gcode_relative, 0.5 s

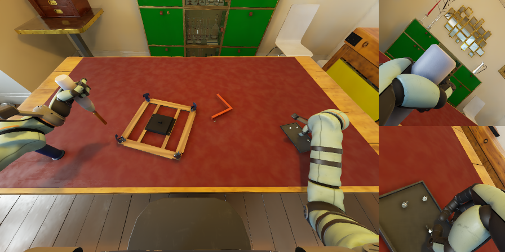R 461 -528 24, 0 0 -100, 50 -87 0, 2, tips 15 29 91, 15 50 92, 5 37 62. L 466 282 291, 35 -94 5, -94 -35 -4, 0, tips 30 -55 86, 16 -29 61, 5 -27 61. Base. Head 0 46. Camera 168 0 540, 55 0 -84, 0 -100 0

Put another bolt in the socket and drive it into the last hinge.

T1 G91 G1 X0.9 Y0.3 Z-6.3 A0.0 B0.1 C-0.5 S2.2
T2 M100 (index) 0.2 0.0 -1.0
T2 M100 (middle) -1.0 0.1 0.8
